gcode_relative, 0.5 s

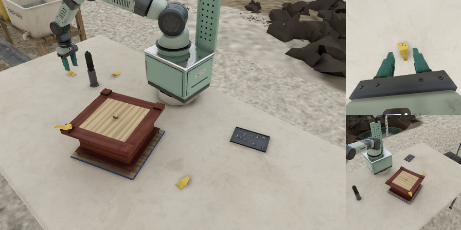R 261 -553 817, 0 1 -100, 97 25 0, 46. Camera 862 762 1583, -56 -52 -64, -68 73 0

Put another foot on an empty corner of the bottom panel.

G91 G1 X-0.1 Y-2.2 Z-16.6
